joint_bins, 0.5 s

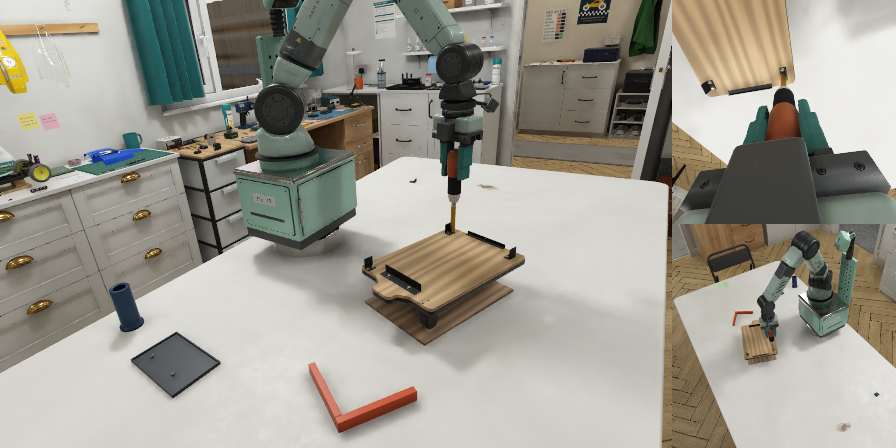R joints -36 28 -26 118 19 38 105, 398 74 233, 0 0 -100, -95 31 0, 34. Camera 717 -763 517, -57 71 -41, 80 59 -8

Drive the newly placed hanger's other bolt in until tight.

126 125 126 127 126 131 130 66
